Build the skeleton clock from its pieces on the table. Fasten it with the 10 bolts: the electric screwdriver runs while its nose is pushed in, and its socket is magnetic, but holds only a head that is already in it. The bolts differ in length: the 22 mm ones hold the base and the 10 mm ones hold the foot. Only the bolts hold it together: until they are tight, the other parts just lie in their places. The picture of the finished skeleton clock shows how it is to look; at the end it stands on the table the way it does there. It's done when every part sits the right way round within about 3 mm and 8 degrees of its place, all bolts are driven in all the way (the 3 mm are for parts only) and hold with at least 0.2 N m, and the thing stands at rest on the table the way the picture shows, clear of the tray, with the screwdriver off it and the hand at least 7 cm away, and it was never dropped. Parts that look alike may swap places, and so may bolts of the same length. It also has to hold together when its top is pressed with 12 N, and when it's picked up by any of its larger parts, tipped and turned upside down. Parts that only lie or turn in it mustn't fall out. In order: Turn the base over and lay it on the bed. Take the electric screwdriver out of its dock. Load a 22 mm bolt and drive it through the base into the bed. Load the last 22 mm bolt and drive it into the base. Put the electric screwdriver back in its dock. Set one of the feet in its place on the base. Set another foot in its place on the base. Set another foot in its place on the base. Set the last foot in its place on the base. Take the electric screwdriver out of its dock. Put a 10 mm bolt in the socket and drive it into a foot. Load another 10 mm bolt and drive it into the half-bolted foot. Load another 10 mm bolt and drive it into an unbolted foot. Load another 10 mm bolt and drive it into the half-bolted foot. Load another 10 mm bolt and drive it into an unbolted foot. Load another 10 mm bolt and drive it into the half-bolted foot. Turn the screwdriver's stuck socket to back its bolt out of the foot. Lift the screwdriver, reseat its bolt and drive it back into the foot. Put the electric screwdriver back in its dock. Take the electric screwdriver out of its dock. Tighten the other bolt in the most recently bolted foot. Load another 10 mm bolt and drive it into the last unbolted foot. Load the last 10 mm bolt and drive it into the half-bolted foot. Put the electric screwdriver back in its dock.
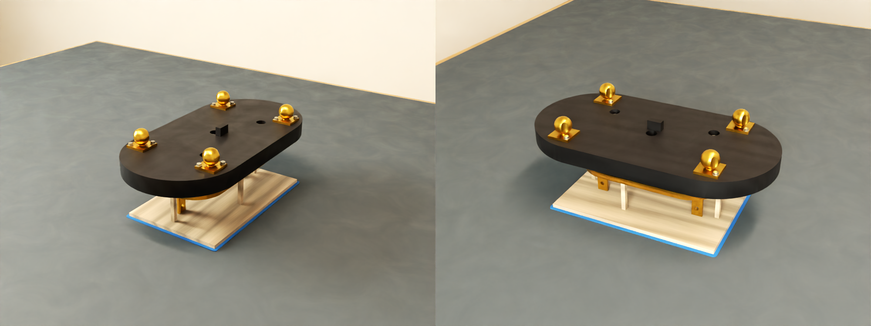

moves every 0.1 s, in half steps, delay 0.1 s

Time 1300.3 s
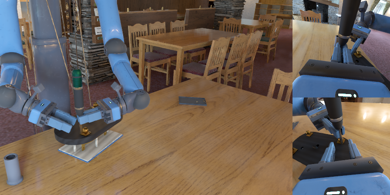C523 R442607453591541494494500400044e361574531 L447600451413513453452499588010e469561546

hold
hold
hold
hold
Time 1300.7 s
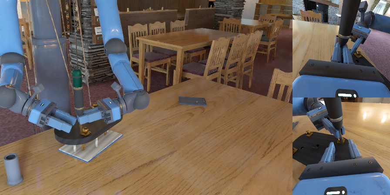C523 R442607453591541494494500400044e361574531 L447600451413513453452499588010e469561546

hold
hold
hold
hold
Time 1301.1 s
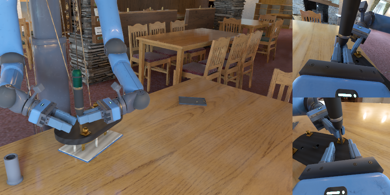C523 R442607453591541494494500400044e361574531 L447600451413513453452499588010e469561546

hold
hold
hold
hold
